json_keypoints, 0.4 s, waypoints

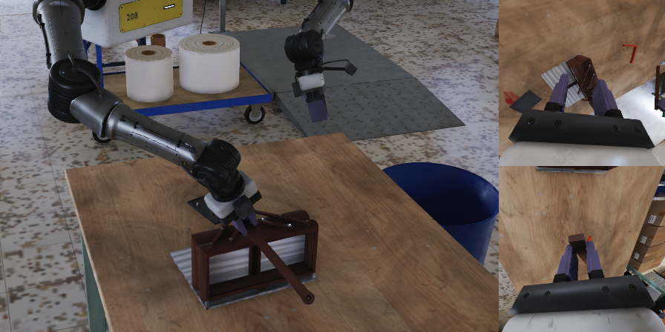R 647 -256 342, 2 44 -90, 23 87 43, 17. L 504 172 399, 41 -8 -91, 51 -80 31, 42. Base. Camera 1549 -1258 1174, -59 66 -46, 74 67 2
{"right": {"points": [644.3, -308.5, 449.9, 643.0, -272.3, 333.9, 651.6, -239.7, 350.1]}, "left": {"points": [454.9, 181.8, 507.4, 520.2, 146.7, 408.1, 488.5, 196.7, 389.0]}, "base": [0.0, 0.0, 0.000]}

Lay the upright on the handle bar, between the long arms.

{"right": {"points": [630.3, -255.4, 443.4, 598.3, -185.2, 351.0, 605.7, -170.2, 361.9]}, "left": {"points": [423.7, 155.4, 477.6, 513.8, 117.0, 401.7, 471.8, 143.0, 364.0]}, "base": [-0.1, -0.1, 0.000]}
